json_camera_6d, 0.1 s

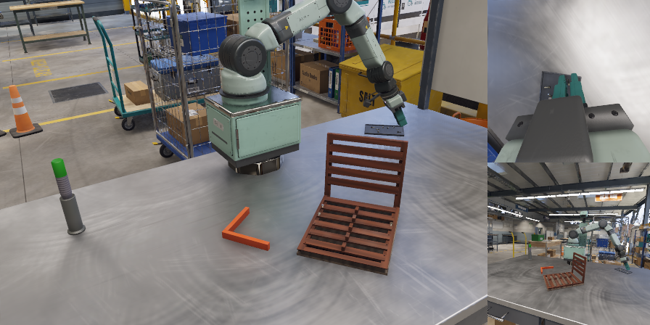R 608 -157 1605, 50 77 40, 3 45 -89, 11. Camera 656, -6 -89 -44
{"arm": {"position": [0.608, -0.157, 1.605], "rotation": [0.863, -0.462, -0.204, 0.027, 0.445, -0.895], "gripper": 0.011}}

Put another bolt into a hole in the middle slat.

{"arm": {"position": [0.608, -0.154, 1.611], "rotation": [0.866, -0.462, -0.194, 0.033, 0.440, -0.897], "gripper": 0.011}}
